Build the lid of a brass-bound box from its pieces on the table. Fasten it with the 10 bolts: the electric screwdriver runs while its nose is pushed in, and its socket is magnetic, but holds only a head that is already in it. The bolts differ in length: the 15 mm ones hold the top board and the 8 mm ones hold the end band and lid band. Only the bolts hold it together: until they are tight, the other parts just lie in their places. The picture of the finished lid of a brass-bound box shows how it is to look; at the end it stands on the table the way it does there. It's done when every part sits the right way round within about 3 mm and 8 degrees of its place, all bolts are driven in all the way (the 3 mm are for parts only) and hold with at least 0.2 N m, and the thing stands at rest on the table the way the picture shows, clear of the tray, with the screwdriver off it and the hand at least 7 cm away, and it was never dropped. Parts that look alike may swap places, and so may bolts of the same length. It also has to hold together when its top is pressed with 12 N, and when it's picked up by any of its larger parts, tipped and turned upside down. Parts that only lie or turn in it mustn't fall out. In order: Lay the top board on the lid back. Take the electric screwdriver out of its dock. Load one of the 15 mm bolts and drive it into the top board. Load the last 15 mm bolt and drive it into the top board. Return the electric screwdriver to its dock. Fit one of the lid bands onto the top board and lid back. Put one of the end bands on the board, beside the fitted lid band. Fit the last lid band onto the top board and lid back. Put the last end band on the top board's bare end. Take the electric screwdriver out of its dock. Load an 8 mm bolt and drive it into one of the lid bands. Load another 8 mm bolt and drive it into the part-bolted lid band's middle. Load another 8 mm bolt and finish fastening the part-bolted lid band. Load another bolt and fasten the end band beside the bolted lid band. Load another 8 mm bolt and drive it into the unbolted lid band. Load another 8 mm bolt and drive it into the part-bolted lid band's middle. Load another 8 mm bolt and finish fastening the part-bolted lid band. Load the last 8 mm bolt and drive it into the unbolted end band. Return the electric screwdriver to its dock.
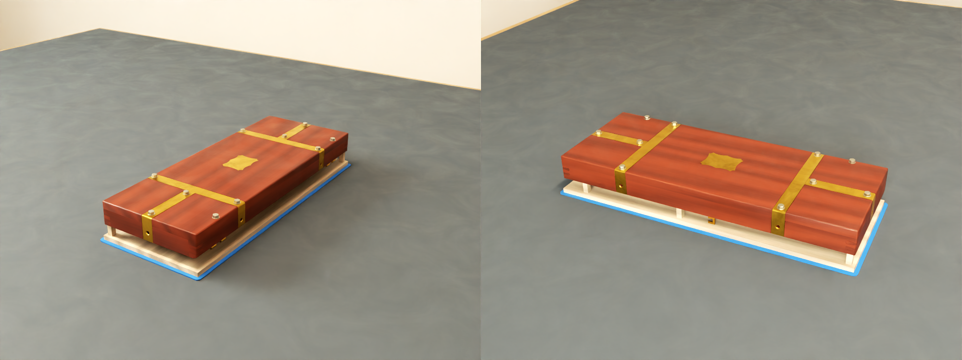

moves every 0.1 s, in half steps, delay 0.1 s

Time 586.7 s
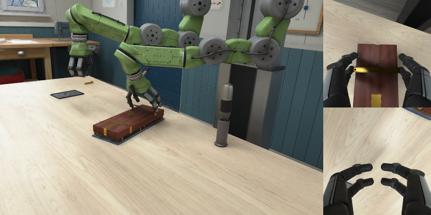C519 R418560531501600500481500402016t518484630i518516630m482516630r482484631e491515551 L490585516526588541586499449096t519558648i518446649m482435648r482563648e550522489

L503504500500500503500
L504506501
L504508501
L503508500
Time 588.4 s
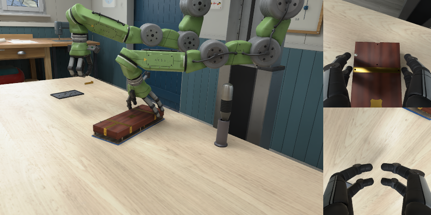C519 R418560531501600500481500402016t518484630i518516630m482516630r482484631e491515551 L490590516524588541586501449125t519571647i518430647m482428647r482572647e551525489

Lr500499500
hold
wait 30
L504490498
L504482498t500496500i500503500m500504500r500497500
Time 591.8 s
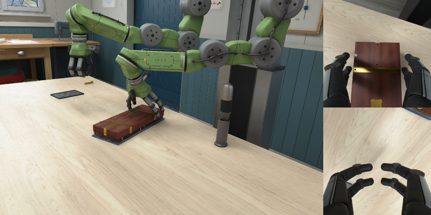C519 R418560531501600500481500402016t518484630i518516630m482516630r482484631e491515551 L490590516524588541586501449126t519572646i518428647m482428647r482572647e551525489

L503478500t500490500i500508500m500509500r500492500
L503480500t500488500i500511500m500512500r500489500
Lt500490500i500511499m500511500r500489499
L502496501499500502500t500493500i500510499m500511500r500490499
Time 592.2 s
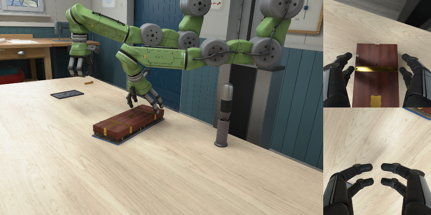C519 R418560531501600500481500402016t518484630i518516630m482516630r482484631e491515551 L490586515524588541586501449112t519563646i518435647m482436647r482564647e552523489

Lt500495500i500511500m500512500r500489500
Lt500496500i500512500m500511500r500489500
Lt500495500i500505500m500505500r500495500
L503500500t500493500i500505500m500504500r500495500
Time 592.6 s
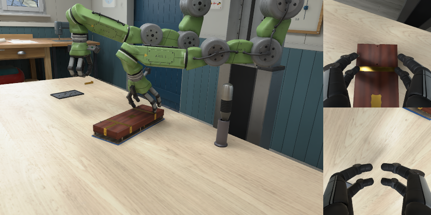C519 R418560531501600500481500402016t518484630i518516630m482516630r482484631e491515551 L490585516524588541586501449090t519555647i518449647m482450647r482551647e552523489

L502504501t500499500i500502500m500502500r500498500
L500508500t500500501i500509500m500508500r500491500
Lt500499501i500510500m500510500r500488500
L504508498t500495500i500510500m500510500r500486500
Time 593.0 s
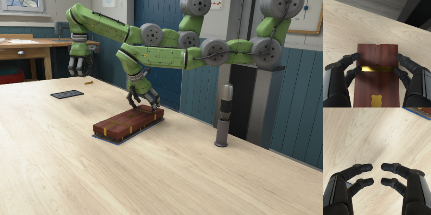C519 R418560531501600500481500402016t518484630i518516630m482516630r482484631e491515551 L490586516524588541586501449081t519551647i518454647m482454647r482550646e551523489

L504510498t500495500i500508500m500511499r500485500
L505512497t500494499i500508498m500513497r500483498
L505512497500500500500
L504508498t500500499i500489500m500498500r500497500
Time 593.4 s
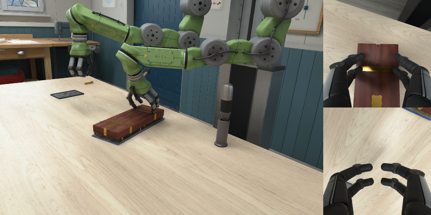C519 R419560531501600500481500402016t518484630i518516630m482516630r482484631e491515551 L490586516523588541586501449065t519546647i518465646m482456646r482548646e551523489

L504500498t500502500m500498501r500497501
L504492498
L504492498m500498501r500497501
L503494500m500499501
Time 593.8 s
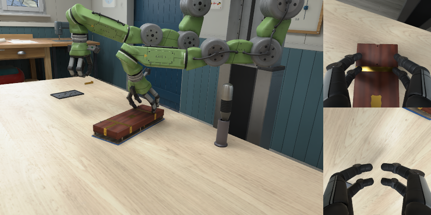C519 R418561531501600500481500402016t518484630i518516630m482516630r482484631e491515551 L490586516524588541586500449074t519546646i518456646m482454646r482547646e552523489

Lm500501500
hold
hold
hold
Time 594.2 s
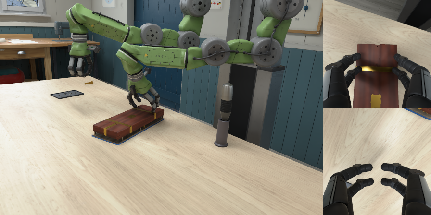C519 R418560531501600500481500402016t518484630i518516630m482516630r482484631e491515551 L490585516524588541586501449075t519546647i518455646m482454647r482547647e552523489

Lr500497500
hold
hold
hold
hold
hold
hold
hold
Lr500496500
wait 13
Lr500495499
hold
hold
Lr500495500
hold
hold
hold
hold
hold
hold
hold
hold
hold
hold
hold
L502496501r500494501
L502494501
hold
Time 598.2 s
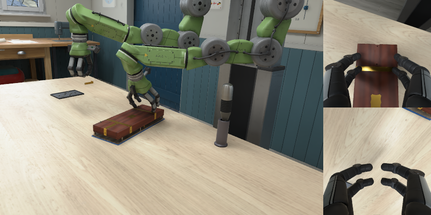C519 R418560531501600500481500402016t518484630i518516630m482516630r482484631e491515551 L490585516524588541586501449075t519546647i518455646m482454647r482546647e552523489

Lr500501500
L503498497r500504499
L503500497
hold
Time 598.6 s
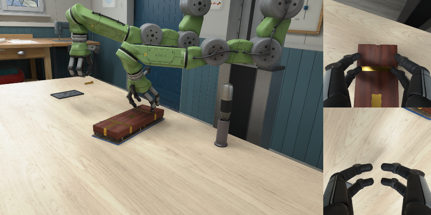C519 R418560531501600500481500402016t518484630i518516630m482516630r482484631e491515551 L490585516524588541586501449075t519546647i518455646m482454647r482543647e552523489

hold
L503500500r500501500
L503506500
L503508500
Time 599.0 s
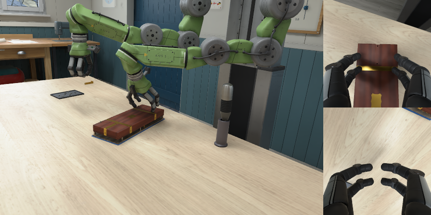C519 R418560531501600500481500402016t518484630i518516630m482516630r482484631e491515551 L490585515524588541586501449076t519546647i518455646m482454647r482545646e552523489

L503508500
L506508500
L506510500
L506510500
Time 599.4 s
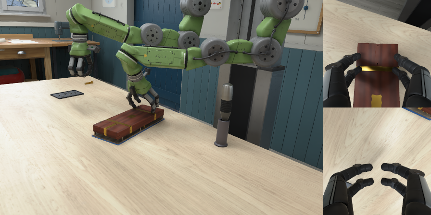C519 R418560531501600500481500402016t518484630i518516630m482516630r482484631e491515551 L490586516523588541586501449076t519546647i518455646m482454646r482547646e551523489

Lr500499501
L507506498
L505496497
L504492498
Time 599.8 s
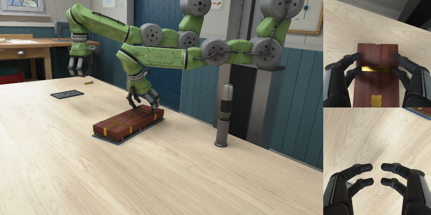C519 R418560531501600500481500402016t518484630i518516630m482516630r482484631e491515551 L490586516523588541586501449076t519546647i518454646m482454646r482546646e552523489

hold
hold
hold
hold
L503498500
